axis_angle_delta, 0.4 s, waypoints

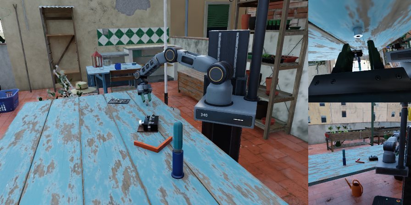R -5 -492 808, 45 46 -76, -71 71 1, 33. Base. Camera 1260 194 1277, -85 -42 -32, -44 90 -3

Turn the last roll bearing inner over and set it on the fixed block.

position: 0.0 0.1 -2.5; gripper: 2.8
base: 0.0 0.0 0.0
